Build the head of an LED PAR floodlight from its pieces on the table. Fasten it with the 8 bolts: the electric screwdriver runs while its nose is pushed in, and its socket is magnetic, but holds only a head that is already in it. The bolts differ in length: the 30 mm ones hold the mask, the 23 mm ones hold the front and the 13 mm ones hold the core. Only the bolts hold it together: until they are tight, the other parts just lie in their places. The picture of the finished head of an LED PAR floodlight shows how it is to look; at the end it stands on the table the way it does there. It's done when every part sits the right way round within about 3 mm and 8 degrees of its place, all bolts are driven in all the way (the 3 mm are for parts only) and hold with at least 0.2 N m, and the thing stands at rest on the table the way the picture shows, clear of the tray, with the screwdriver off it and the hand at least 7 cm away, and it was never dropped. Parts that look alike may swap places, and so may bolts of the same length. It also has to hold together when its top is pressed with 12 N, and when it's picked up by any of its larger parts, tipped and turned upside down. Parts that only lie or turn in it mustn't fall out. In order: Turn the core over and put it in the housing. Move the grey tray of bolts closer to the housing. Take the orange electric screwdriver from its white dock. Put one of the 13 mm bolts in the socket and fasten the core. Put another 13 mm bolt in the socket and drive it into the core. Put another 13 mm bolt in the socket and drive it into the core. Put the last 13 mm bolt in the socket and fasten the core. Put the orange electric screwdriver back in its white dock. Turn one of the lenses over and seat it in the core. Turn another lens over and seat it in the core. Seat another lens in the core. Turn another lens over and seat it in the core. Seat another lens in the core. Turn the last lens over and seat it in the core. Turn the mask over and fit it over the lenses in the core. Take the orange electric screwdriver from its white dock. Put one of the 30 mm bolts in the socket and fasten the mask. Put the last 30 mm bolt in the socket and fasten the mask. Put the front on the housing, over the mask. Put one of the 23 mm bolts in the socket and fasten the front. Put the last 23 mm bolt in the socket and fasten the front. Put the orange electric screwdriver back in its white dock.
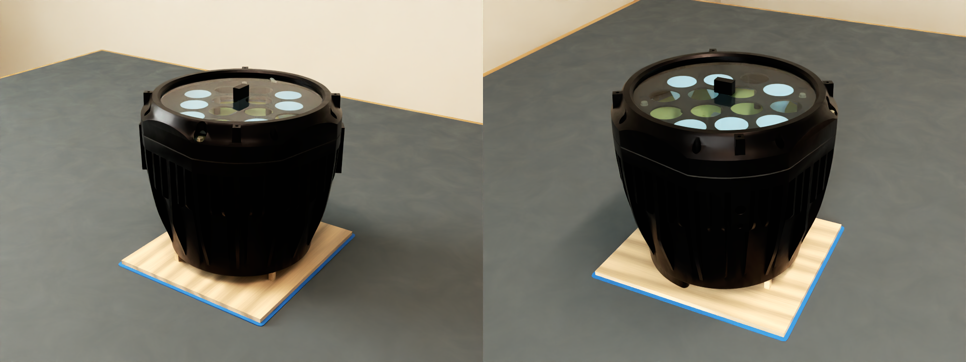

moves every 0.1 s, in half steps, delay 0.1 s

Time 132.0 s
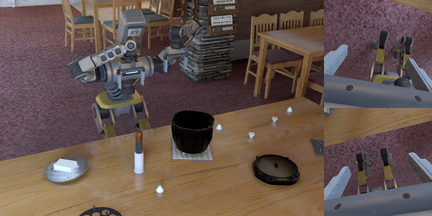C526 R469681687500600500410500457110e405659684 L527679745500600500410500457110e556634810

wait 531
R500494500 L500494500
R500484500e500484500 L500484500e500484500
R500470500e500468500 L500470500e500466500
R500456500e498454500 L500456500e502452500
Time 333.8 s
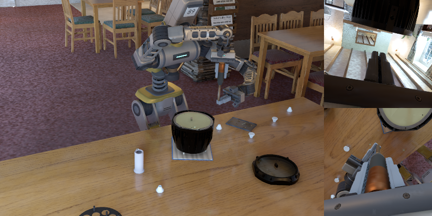C526 R578662674500600499401500512030e506611671 L578695674419514443558500418002e636687776

R500500500502516498500
hold
hold
R502500502
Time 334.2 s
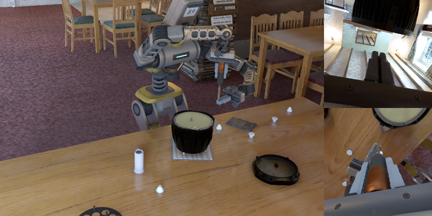C526 R578662673500600499403501523030e506611671 L578695674419514443558500418002e636687776

R502500502500500500500
hold
hold
R500496500502500498500
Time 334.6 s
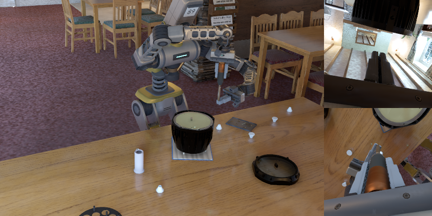C526 R578662674500600499403500523030e506611671 L578695674419514443558500418002e636687776

R500492500
R500486502
R498484500
R500486500
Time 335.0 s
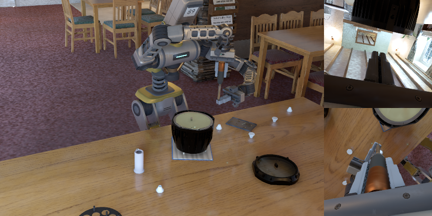C526 R578660674501600500403501523030e506611671 L578695674419514443558500418002e636687776

hold
hold
hold
hold
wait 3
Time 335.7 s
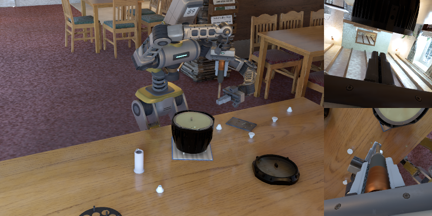C526 R578659674501600500403501523030e506610672 L578695674419514443558500418002e636687776

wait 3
R498490500 L500500500498500502500
R498478500e498488510 L500500500495500505500
R500472500 L498498500492500511500e483538505
R500476500 L498498500489500514500
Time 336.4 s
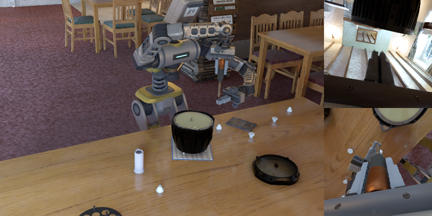C526 R578655674501600500403501523030e506609673 L578695674419509442558500418002e634691776

R500486502 L498500500492500513500e475546503
L500500500494500509500
L500500500497498506500
hold
